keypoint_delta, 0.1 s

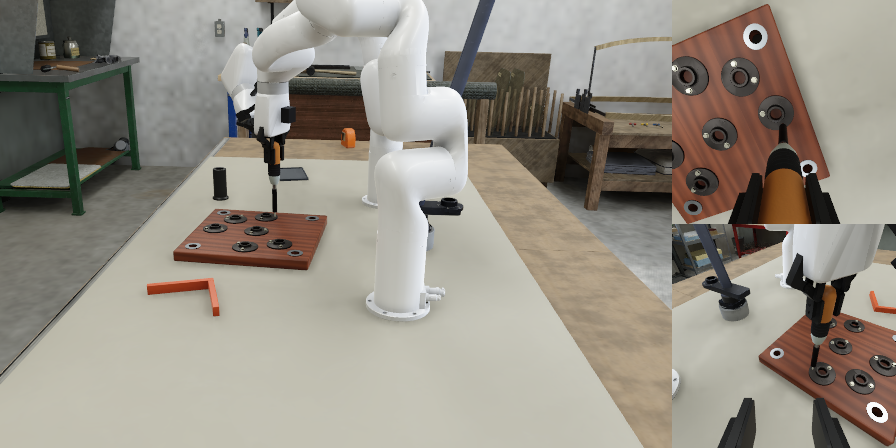R -188 350 1708, 46 47 -76, -86 2 -50, 42. L -149 364 1518, 0 100 2, 47 -1 88, 31. Camera 565, 1 34 94, 100 -2 0

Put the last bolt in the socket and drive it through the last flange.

R500500500496500498504500502 L500502500495500490505500510
